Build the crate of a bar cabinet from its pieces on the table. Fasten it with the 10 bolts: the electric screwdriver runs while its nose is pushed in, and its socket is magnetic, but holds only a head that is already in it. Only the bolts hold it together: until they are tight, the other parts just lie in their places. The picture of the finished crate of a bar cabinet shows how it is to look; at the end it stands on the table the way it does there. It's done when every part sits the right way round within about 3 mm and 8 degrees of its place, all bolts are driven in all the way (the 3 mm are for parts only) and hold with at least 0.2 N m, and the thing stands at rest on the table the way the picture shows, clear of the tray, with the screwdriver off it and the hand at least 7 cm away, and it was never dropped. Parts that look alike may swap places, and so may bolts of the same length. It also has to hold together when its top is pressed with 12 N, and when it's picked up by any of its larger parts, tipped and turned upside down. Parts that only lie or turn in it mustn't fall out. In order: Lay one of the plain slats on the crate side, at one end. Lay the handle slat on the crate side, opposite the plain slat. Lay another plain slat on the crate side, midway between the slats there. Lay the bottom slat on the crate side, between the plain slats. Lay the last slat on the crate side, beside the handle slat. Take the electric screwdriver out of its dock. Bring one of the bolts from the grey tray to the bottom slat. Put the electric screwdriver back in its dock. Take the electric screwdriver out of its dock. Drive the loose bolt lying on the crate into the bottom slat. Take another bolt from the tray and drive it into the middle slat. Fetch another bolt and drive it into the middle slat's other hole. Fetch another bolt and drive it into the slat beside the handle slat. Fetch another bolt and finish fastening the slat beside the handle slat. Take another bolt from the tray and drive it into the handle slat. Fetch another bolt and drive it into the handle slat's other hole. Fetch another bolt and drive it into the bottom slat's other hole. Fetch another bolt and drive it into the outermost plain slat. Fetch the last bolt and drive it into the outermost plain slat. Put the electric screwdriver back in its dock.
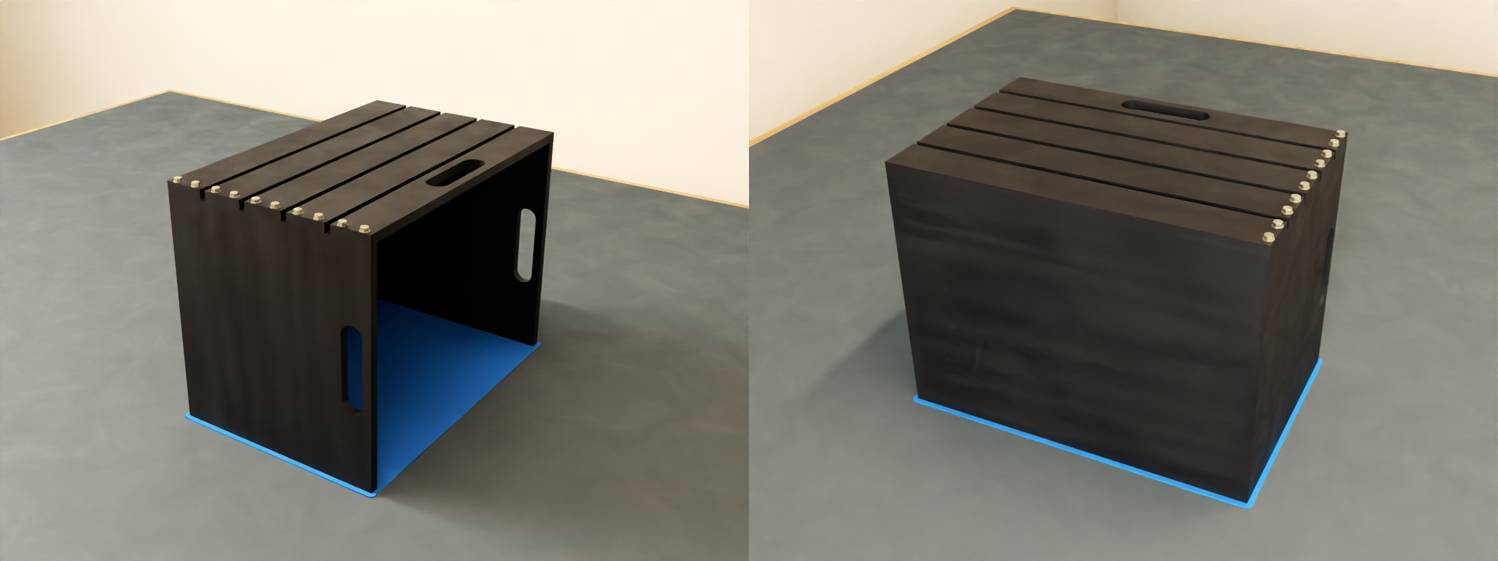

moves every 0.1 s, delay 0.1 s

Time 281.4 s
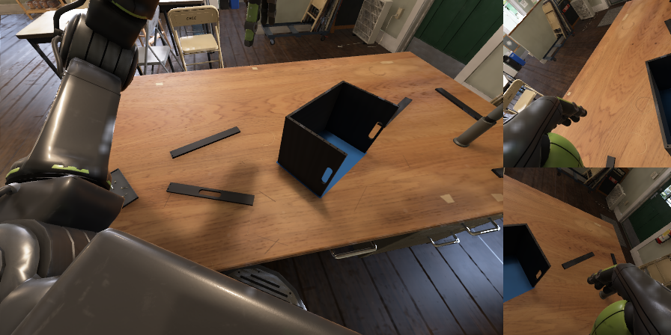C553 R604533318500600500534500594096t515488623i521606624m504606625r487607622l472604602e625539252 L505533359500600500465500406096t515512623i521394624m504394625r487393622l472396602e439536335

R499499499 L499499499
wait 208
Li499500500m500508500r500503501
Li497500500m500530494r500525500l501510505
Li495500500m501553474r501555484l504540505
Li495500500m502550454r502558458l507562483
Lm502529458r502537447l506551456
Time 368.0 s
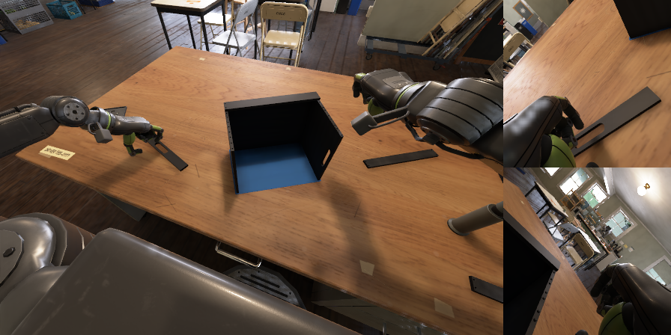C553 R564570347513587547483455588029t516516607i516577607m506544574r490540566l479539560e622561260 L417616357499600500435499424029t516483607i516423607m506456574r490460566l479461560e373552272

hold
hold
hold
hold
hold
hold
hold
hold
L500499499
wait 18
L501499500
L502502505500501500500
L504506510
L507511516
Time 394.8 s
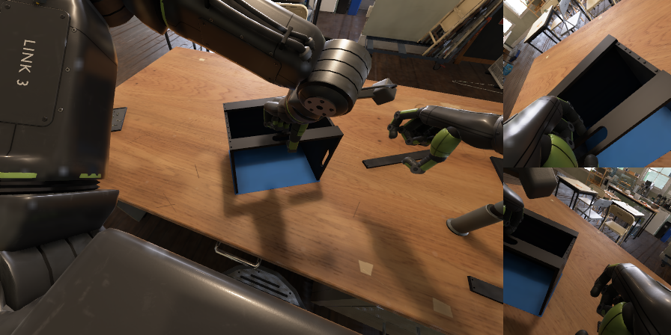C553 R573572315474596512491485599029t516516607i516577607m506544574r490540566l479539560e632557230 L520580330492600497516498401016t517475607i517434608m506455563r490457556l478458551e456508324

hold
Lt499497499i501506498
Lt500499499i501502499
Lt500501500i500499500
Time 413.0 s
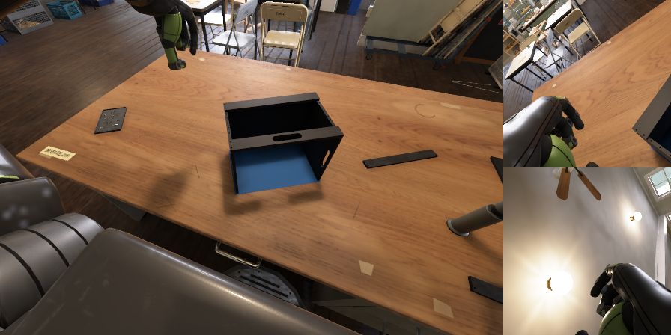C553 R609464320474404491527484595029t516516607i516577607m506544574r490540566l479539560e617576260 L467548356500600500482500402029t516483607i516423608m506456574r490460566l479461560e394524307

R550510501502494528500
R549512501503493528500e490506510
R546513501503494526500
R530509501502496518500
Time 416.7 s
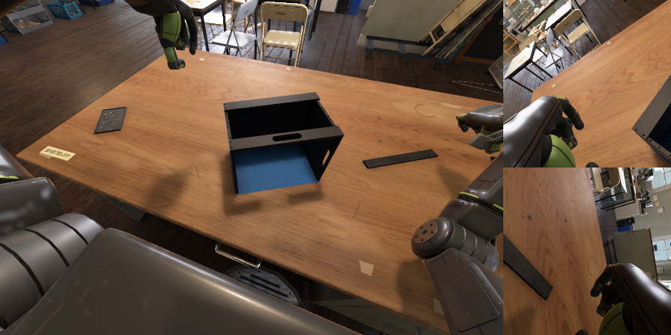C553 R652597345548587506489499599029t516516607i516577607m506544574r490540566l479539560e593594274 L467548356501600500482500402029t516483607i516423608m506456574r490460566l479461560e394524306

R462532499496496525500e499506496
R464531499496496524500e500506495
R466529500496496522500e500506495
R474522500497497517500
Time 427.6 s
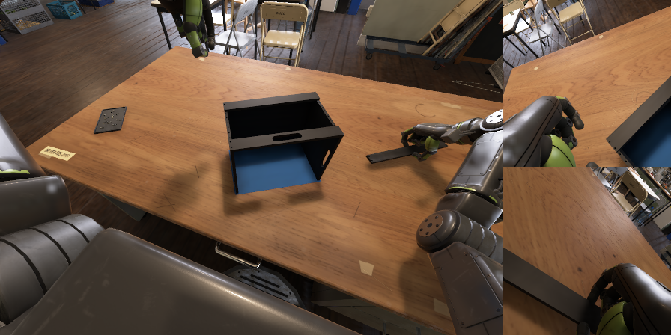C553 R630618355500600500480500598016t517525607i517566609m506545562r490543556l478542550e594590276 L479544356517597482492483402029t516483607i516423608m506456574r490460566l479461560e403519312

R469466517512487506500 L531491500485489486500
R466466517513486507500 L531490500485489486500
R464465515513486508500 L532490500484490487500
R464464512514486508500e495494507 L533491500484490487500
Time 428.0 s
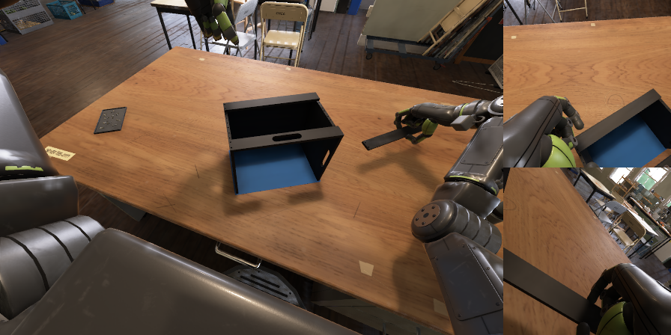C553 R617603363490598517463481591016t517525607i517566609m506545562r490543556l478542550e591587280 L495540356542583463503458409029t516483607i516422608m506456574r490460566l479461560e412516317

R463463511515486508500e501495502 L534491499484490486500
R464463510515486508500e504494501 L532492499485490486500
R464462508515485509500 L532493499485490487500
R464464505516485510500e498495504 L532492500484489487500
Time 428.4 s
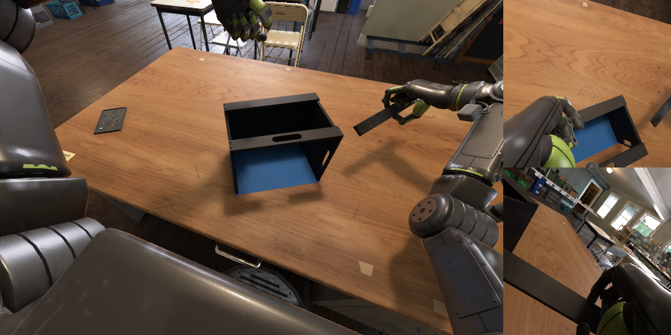C553 R600587369474591533449458575016t517525607i517566609m506545562r490543556l478542550e590585282 L510536356562562453505437422029t516483607i516422608m506456574r490460566l479461560e419516321

R463465502517485511500i502491496 L533491500484489486500
R464465499517486511500e496499503 L533493499484490486500e513505507
R463462496517486511500 L534493498484490487500
R466462492517486512500e492499505 L533492498484489487500
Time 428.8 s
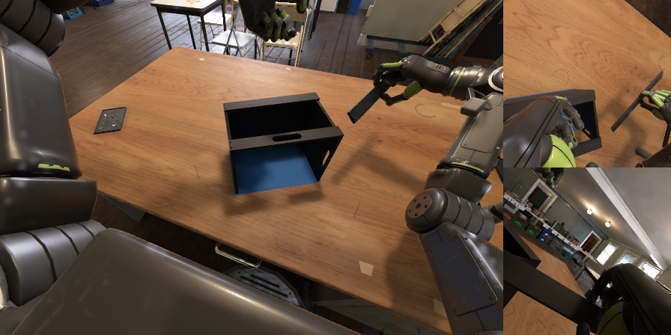C554 R584571371453576545443435550016t517525607i518566609m506545562r490543556l478542550e587583284 L525532356580537452501420441029t516483607i516422608m506456574r490460566l479461560e425518325

R467461490518485513500 L532492498485490487500
R469461488518485514500e488499506 L531494498485490487500
R471462485518486516500e490501504 L526495498488492489500
R473463481519485518500 L518495497491494492500
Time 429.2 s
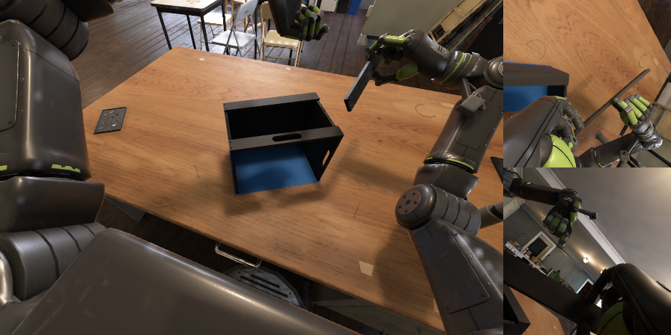C553 R569554368431552550449416518016t517525607i518566608m506545562r490543556l478542550e583583286 L540528356591510460493408460029t516483607i516422608m506456574r490460566l479461560e430521328

R476465478520485519500e483502505 L510495497495497495500
R479469476520485520500e487506502 L504498498
R485475478517488518500e492506500
R491483485512491514500e496503500
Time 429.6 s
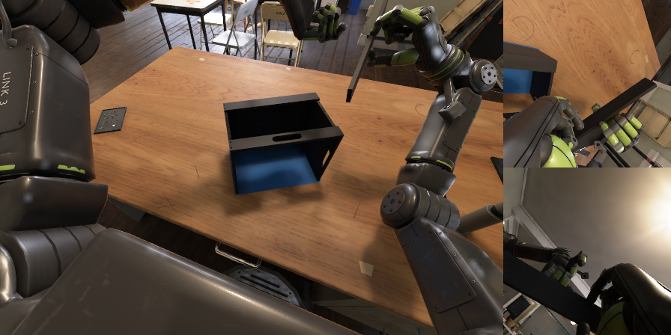C554 R559540360413522544470405487016t517525607i518566608m506545562r490543556l478542550e577585287 L545526356593500464487406468029t516483607i516422608m506456574r490460566l479461560e432522329

R495490491507494509500 L500499499
hold
R500498498
hold
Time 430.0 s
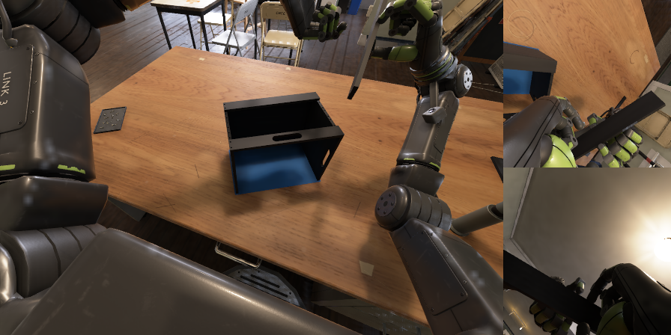C554 R555533355407499536489405470016t517525607i518566608m506545562r490543556l478542550e575586287 L545526356593499464487406468029t516483607i516422608m506456574r490460566l479461560e432522329

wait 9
Rt501506497
hold
hold
Rt500506497
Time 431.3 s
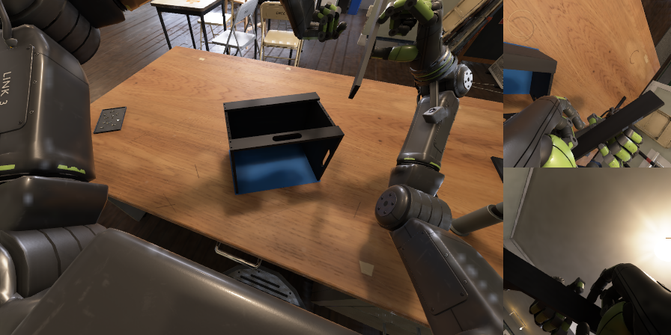C554 R555533355407500536489405470016t518525607i518566608m506545562r490543556l478542550e575586287 L545526356593499464487406468029t516483607i516422608m506456574r490460566l479461560e432522329

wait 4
L502502497
L504507495500501501500
L508513491501502501500
L511516488501503501500
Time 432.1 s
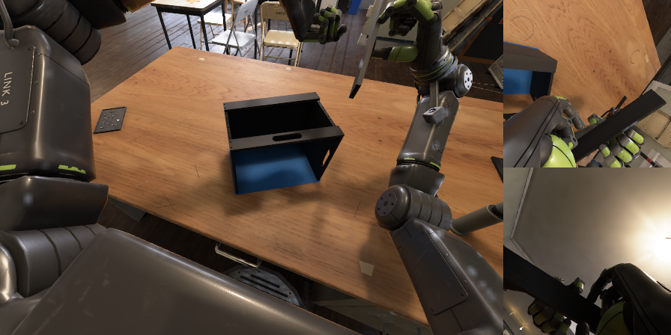C554 R555533355407500536489405470016t518525607i518566608m506545562r490543556l478542550e575586288 L546528355593500464487406468029t516483607i516422608m506456574r490460566l479461560e432523329

L513516487501503502500
L514513488
L514509489e510498501
L513503492
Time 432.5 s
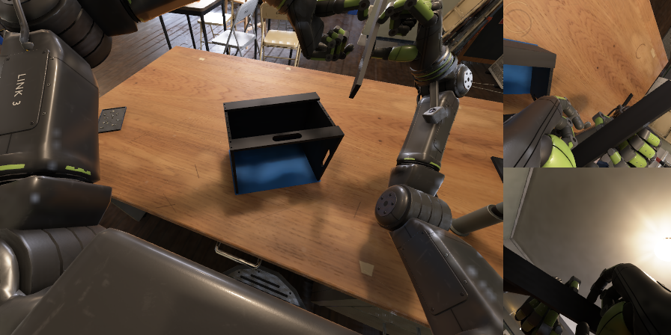C554 R555533355407500536489405470016t518525607i518566608m506545562r490543556l478542550e575586287 L551534350592502460488406467029t516483607i516422608m506456574r490460566l479461560e435524330

R500498498 L510500494
L507499496
L503499498
L501499498500501500500
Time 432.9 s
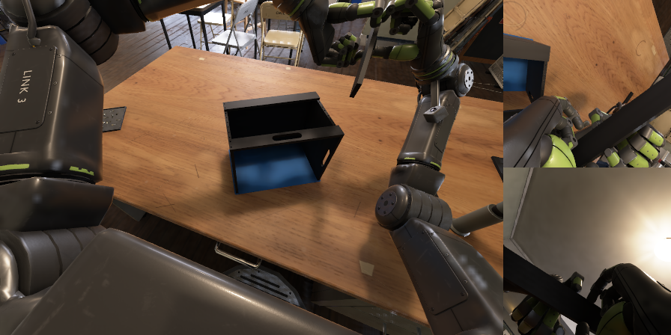C553 R555532355407500536489405470016t518525607i518566608m506545562r490543556l478542550e575586288 L556535348592502460488406467029t516483607i516422608m506456574r490460566l479461560e438523330

Lt500498500i500504500
Rt499506497 Lt502488500i502512500
Li502512500
Lt502490500i502512500
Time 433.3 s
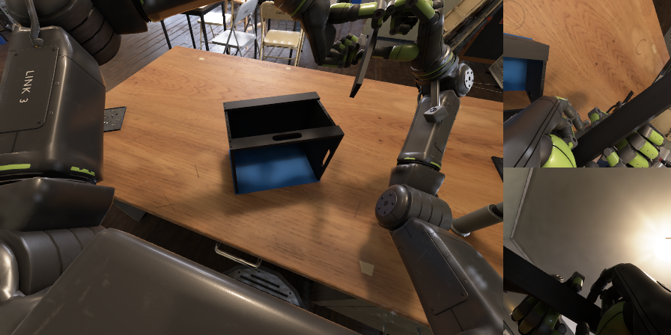C554 R555532355407500536489405470016t518525607i518566608m506545562r490543556l478542550e575586288 L556535348591502459488406468023t516480607i517427608m506456574r490460566l479461560e439523330

Lt500504499i500499499
Rt501506497 Lt500501498i500501497m500500498r500500498l500499498
Lt500497497i501504496m500500497r500500497l501500497
Lm500500497r500500497l501499497
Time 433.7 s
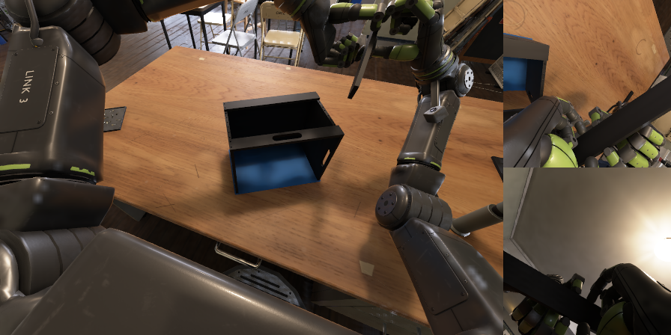C554 R555532355407500536489405470016t517525607i518566608m506545562r490543556l478542550e575586288 L556535348591502459488406468018t517477607i518433608m506456574r490460566l479461559e439523330

L500499499t501493498i501507498m500500497r500500497l501499497
Lt500493498i500508498m500500497r500500497
Lm500500497r500500497l500500498
Lm500500497r500500497l500500498
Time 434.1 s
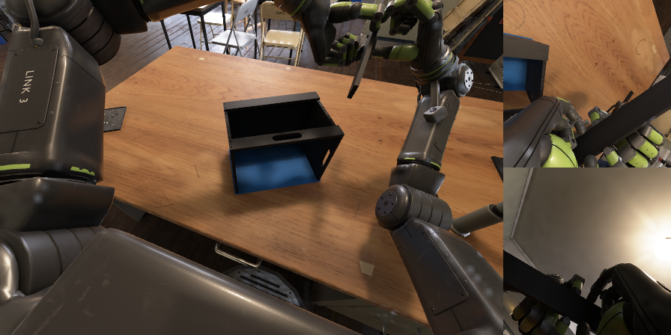C554 R555532355407500536489405470016t517525607i518566608m506545562r490543556l478542550e575586288 L556535348591502459488406468016t517476606i518433607m506456569r490460562l479460555e439523330

Lm500500497l500500498
Lm500500497r500499497l500500498
Lm500500497l500499498
hold
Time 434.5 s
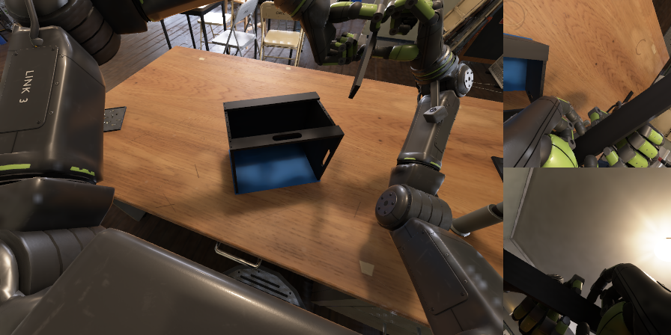C554 R555532355407500536489405470016t517525607i518566608m506545562r490543556l478542550e575586288 L556535348591502459488406467016t517476607i517433607m506456566r490460558l479460553e439523330

Lm500499498r499499499
Rt500504498i500494497 Ll500499499
Rt500501500i500498500 Lr500499499
Rt500498500i500501500 Li501508497r500498499
Rt500496501i500504500
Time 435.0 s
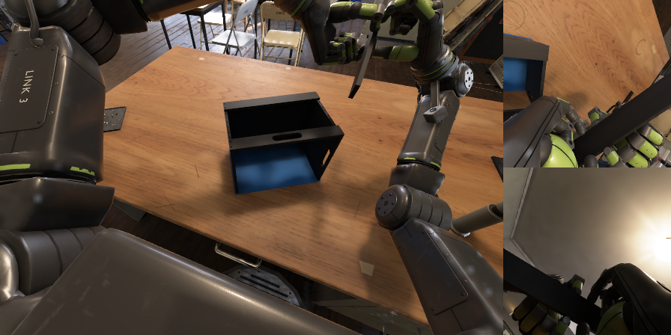C554 R555532355407500536489405470016t517525608i517566608m506545562r490543556l478542550e575586288 L556535348591502460488406467016t517476607i517433607m506455563r490458556l478458551e439523330

Rt499494500i499508499m500500501r500499501l500500501
Rt498491500i499511499m500499505r500498504l500498503
Rt497491500m500499506r500499503l501497504
Rt499498499i499503500m500500506r500499506l500499504
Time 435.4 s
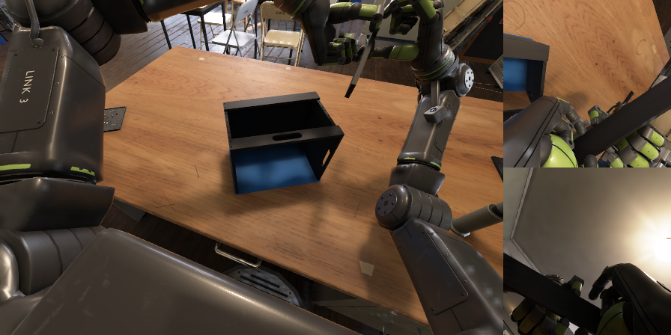C554 R555532355407499536489405470026t516518608i517574608m506544564r490542557l478541552e575586288 L556536348591502459488406468016t517475607i517433608m506455563r490457556l478458551e439523330

Rt501502499m500500506l500499503
Rm500500505
Rm500500504r500500502l500500502
Rm500500502r500500502l501500502
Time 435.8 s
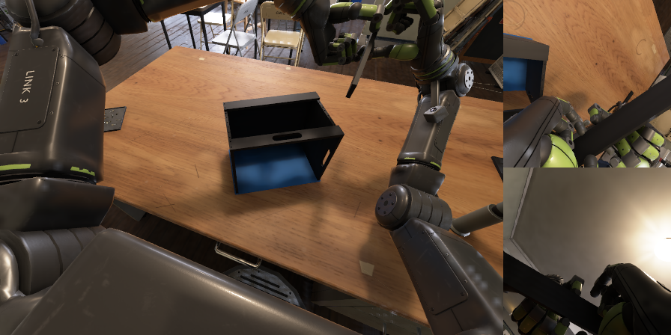C554 R555532355407500536489405470029t516516607i516577608m506544572r490541563l478539556e575586288 L556535348591502459488406468016t517475607i517433608m506455563r490457556l478458551e439523330

Rr500500502
Rl501500502
Rr500499501
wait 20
R501499498 L498499500t500495498
R505499496 L495499501
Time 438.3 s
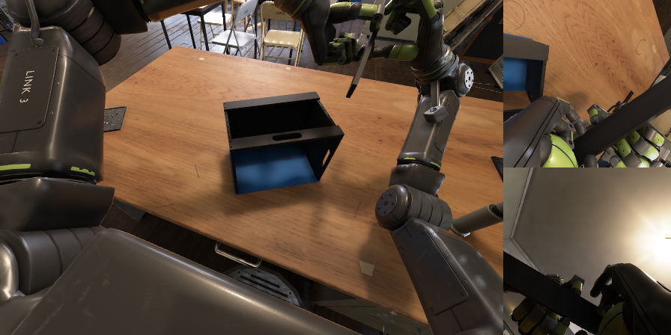C554 R555532355407500536489405470029t516516607i516577608m506544574r490540566l479539559e575586288 L556535348591502459488406468016t517475607i517433608m506455563r490457556l478458551e439523330

R510499494 L489500503502500502500i501508497
R516499493 L482502504505502505500
R519500492501500499500 L477506503510504510500i501507497
R520501492501500497500 L474512501516507517500e495484493
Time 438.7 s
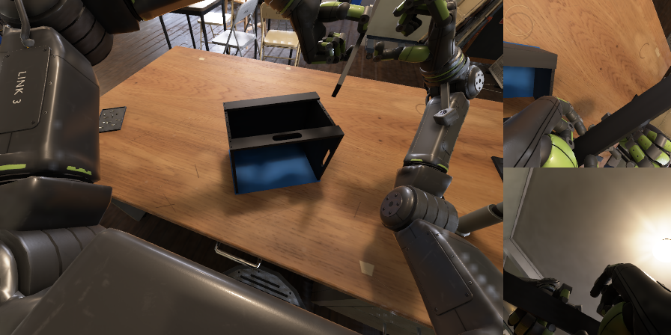C554 R560532353407500536489405470029t516516607i516577608m506544574r490540566l479539559e577586287 L550537350590509458492407463016t517475607i517433608m506455563r490457556l478458551e436523330

R517502494502501493500e520490496 L473516498520509522500
R511505498505503487500e526485495 L474518496523510524500
R505509503507505482500e528479495 L475521496524511525500
R500511507509505478500e527474496 L474520496524511526500
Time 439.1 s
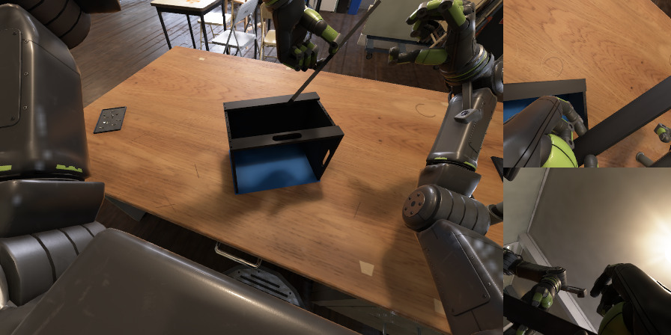C554 R566535352408511539475409466029t516516607i516577608m506544574r490540566l479539559e586582285 L538546349575549456512424437016t517475607i517433608m506455563r490457556l478458551e434516326

R499513508509505475500 L473521495524510526500
R498513508509506475500 L474522494524510526500
R497511507510506475500 L476521495524511525500e509480489
R497513507510506474500 L476523495524511525500t499496497
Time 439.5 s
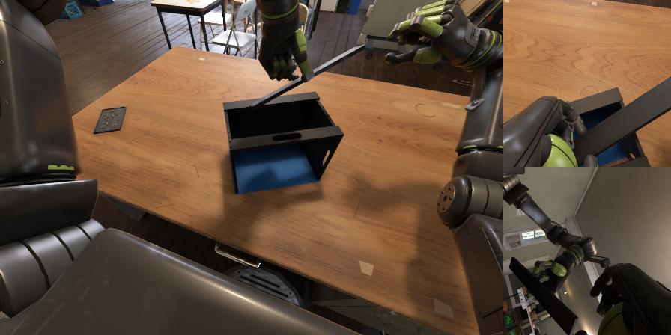C553 R566542356420535549443429458029t516516607i516577608m506544574r490540566l479539559e594573284 L526557349544585471523458412016t517475607i517433608m506455563r490457556l478458551e435507322

R497513507509506475500e509487498 L478523495522510524500
R497514507509506475500 L481523495519508521500
R497513507509505475500 L486523496515506516500
R496514507509505476500 L491523497509504510500t500496498
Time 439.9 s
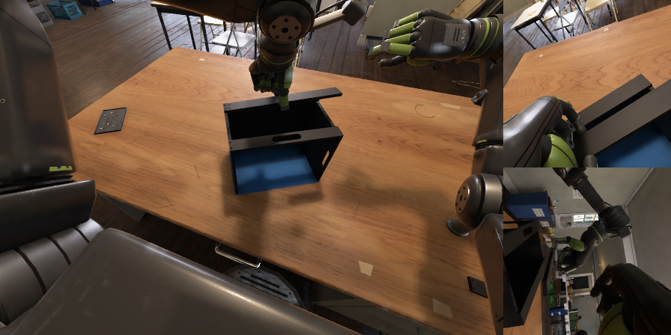C553 R566549360439552560421457457029t516516607i516577608m506544574r490540566l479539559e598568283 L517567348514599493519490402016t516475607i517433608m506455563r490457556l478458551e440501318

R496512507508505480500 L496520499504502504500
R497509505505503486500 L498514499
R498505502503502492500 L499508499
hold
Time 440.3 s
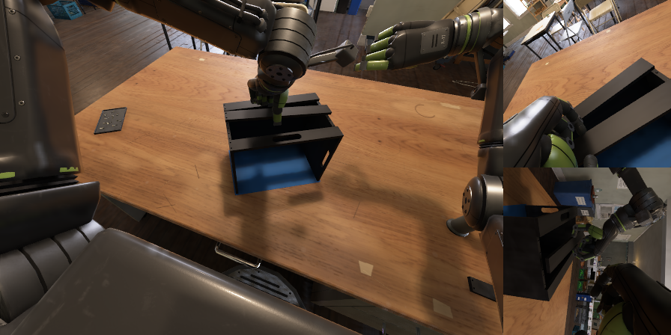C553 R566555364461560569410488459029t516516607i516577608m506544574r490540566l479539559e599568283 L514576348505600501515500401016t517475607i517433608m506455563r490457556l478458551e443502319

R499499498500500499500
hold
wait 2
R500499499
Lt499496498
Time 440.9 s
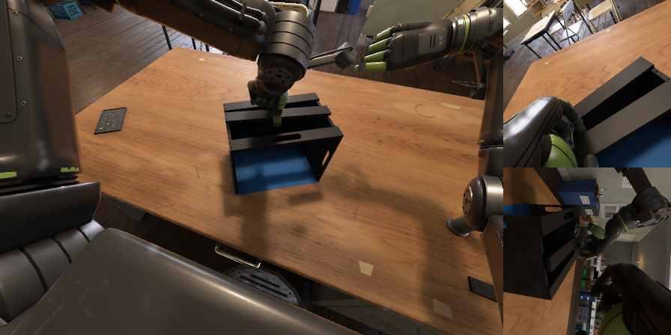C553 R566555364462561570409490459029t516516607i516577608m506544574r490540566l479539559e599568282 L514577348505600501516500401016t517475607i517433608m506455563r490457556l478458551e443502319

hold
hold
hold
Lt500496498
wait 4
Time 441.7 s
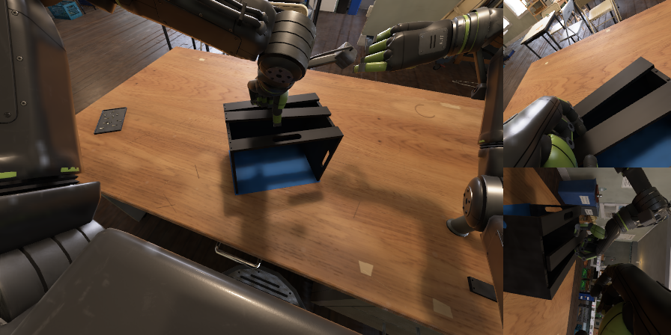C553 R566555364462561570409490459029t516516607i516577608m506544574r490540566l479539559e599568282 L514577348505600501516500401016t516475607i517433608m506455563r490457556l478458551e443502319

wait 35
L499500499
L499502499501499499500
L498504499501498498500e501500499
L498505499
L499504498501499499500
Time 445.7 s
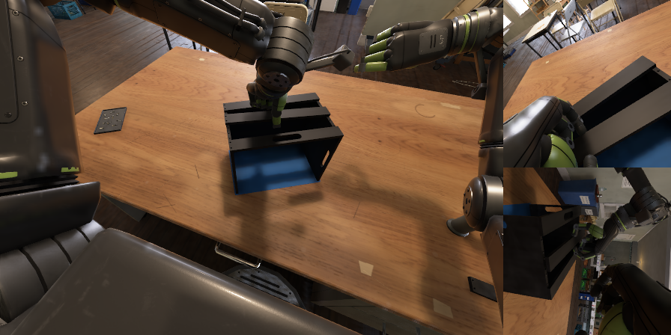C553 R566555364462561570409490459029t516516607i516577608m506544574r490540566l479539559e599567282 L513578348506600502517501402016t516475607i517433608m506455563r490457556l478458551e443502319

L500502498
L500501499500500501500
hold
hold
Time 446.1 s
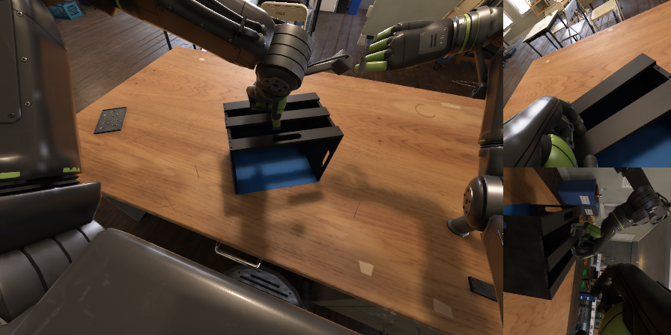C553 R566555364462561570409490459029t516516607i516577608m506544574r490540566l479539559e599567283 L514579348506600503518501402016t516475607i517433608m506455563r490457556l478458551e444502319

L499499499
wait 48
L501499499499500501500
L502499499499500502500
hold
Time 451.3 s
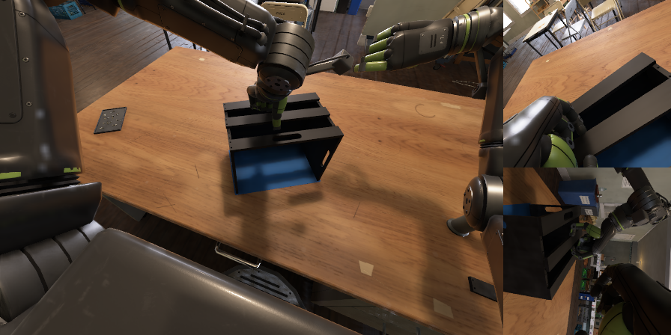C553 R566555364462561570409490459029t516516607i516577608m506544574r490540566l479539559e599567282 L514579348505600502518501402016t516475607i517433608m506455563r490457556l478458551e444502319

hold
hold
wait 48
L499500499500500499500
L499501500
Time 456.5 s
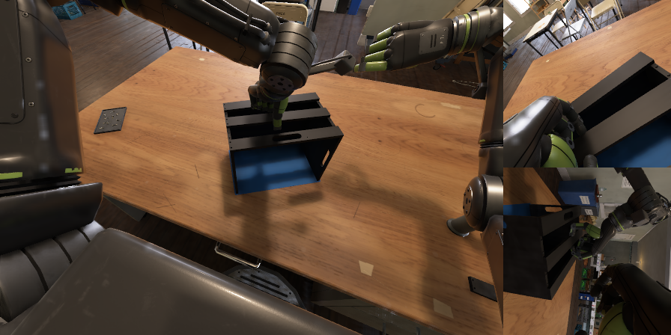C553 R566555364462561570409490459029t516516607i516577608m506544574r490540566l479539559e599567282 L514579348504600502518501402016t516475607i517433608m506455563r490457556l478458551e445502319

L499501500500500499500
Lt500497499i501506498
Lt500499499i500502499
Lt500502500i500497500m500500501r500501501l500500501
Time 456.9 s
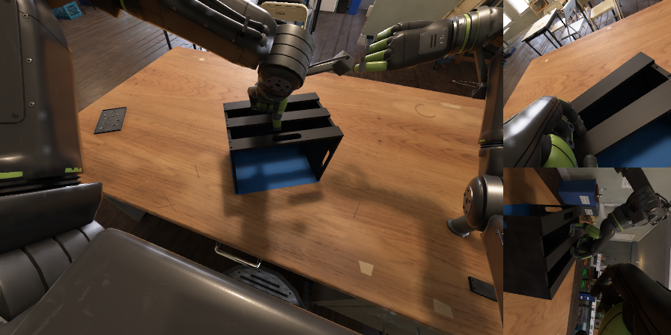C553 R566555364462561570409490459029t516516607i516577608m506544574r490540566l479539559e599567282 L514580348505600501518500402015t516475607i517434607m506455563r490457556l478458551e445503320

Lt499505500i499494500
Lt500504500m500501502r500501502l500501502
Lm500501505r500501505l500502504
L500498499t501501500i500497500m500500506r500501505l501502505
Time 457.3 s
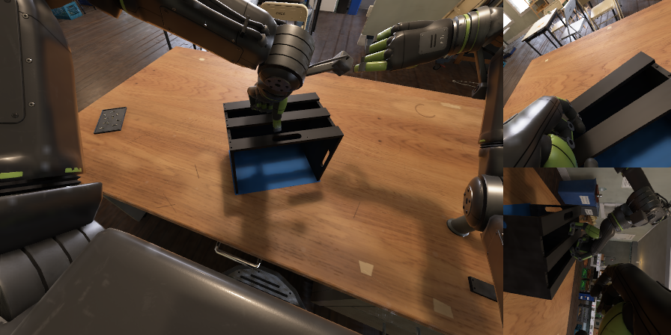C553 R566555364462561570409490459029t516516607i516577608m506544574r490540566l479539559e599567282 L514580348505600501518500402022t516479607i517428607m506456564r490458557l478459552e445503320

L500495498t500501500i500498500m500500506r500501505l500502505
L500491498t500504500i500495500m500500506r500501505l500501504
L500481499i499496500
L499473500l500500502
